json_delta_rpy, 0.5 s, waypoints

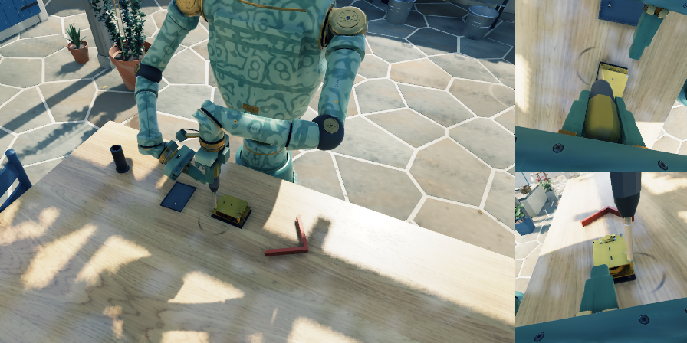R 386 -52 103, 1 92 -40, 100 -1 0, 0. L 436 15 206, 0 -3 -100, -100 0 0, 31. Base. Camera 1056 404 983, -64 -26 -72, -41 91 3

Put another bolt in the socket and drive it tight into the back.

{"right": {"position": {"x": -0.3, "y": 0.2, "z": 0.0}}, "left": {"position": {"x": -0.6, "y": -2.4, "z": 0.6}, "rotation": {"roll": 0.6, "pitch": 0.0, "yaw": 0.0}, "grip": 0.00}, "base": {"forward": 0.0, "left": 0.2, "turn_left": 0.0}}
